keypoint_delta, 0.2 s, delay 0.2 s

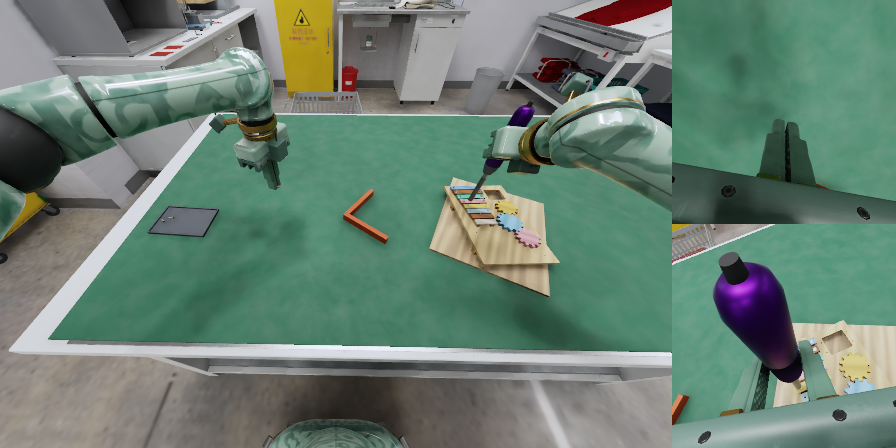R 344 265 419, 16 63 76, 98 0 -21, 31. L -145 336 412, 0 100 1, 41 -1 91, 2. Base. Head 0 50. Camera 455, 0 76 65, 100 0 0

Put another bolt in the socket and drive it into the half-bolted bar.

R483482499528506488468508499 L500500500498500496502500504 B500500500
